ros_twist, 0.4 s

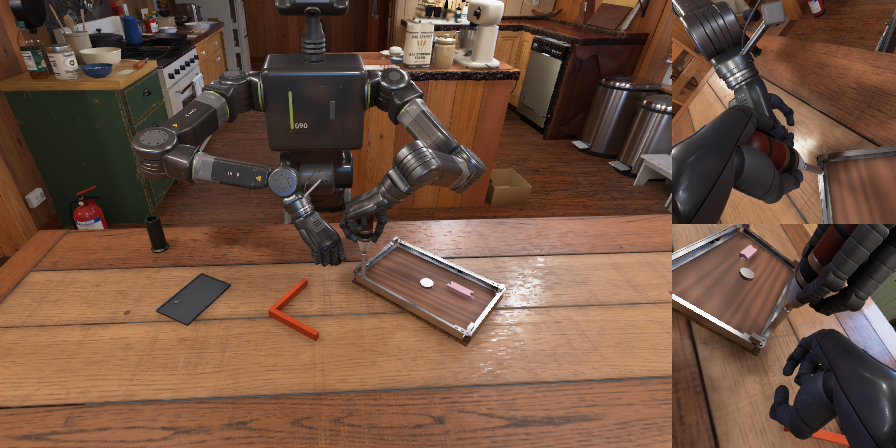R 438 22 59, -6 6 -100, 73 69 0, 5, tips 18 33 106, 18 61 107, 6 43 74, -10 40 66, -21 39 60. L 463 106 149, 1 3 -100, 37 93 3, 26, tips 19 -25 124, 23 -66 125, 6 -67 124, -10 -43 56, -22 -42 51. Base. Camera 1194 1 658, -84 5 -54, 5 100 0

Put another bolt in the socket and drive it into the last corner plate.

right_twist: {linear: {x: 0.000, y: 0.000, z: 0.000}, angular: {x: 0.00, y: 0.00, z: 0.00}}
right_gripper: {position: 0.005}
right_thumb: {thumb_x: 0.000, thumb_y: 0.000, thumb_z: 0.000}
right_index: {index_x: 0.000, index_y: 0.000, index_z: 0.000}
right_middle: {middle_x: 0.000, middle_y: 0.000, middle_z: 0.000}
right_ring: {ring_x: 0.000, ring_y: 0.000, ring_z: 0.000}
right_little: {little_x: 0.000, little_y: 0.000, little_z: 0.000}
left_twist: {linear: {x: 0.000, y: 0.000, z: 0.000}, angular: {x: 0.00, y: 0.00, z: 0.00}}
left_gripper: {position: 0.011}
left_thumb: {thumb_x: 0.000, thumb_y: 0.000, thumb_z: 0.000}
left_index: {index_x: 0.001, index_y: -0.002, index_z: 0.003}
left_middle: {middle_x: 0.000, middle_y: 0.000, middle_z: 0.000}
left_ring: {ring_x: 0.000, ring_y: 0.000, ring_z: 0.000}
left_little: {little_x: 0.000, little_y: 0.000, little_z: 0.000}
cmd_vel: {linear: {x: 0.000, y: 0.000}, angular: {z: 0.000}}
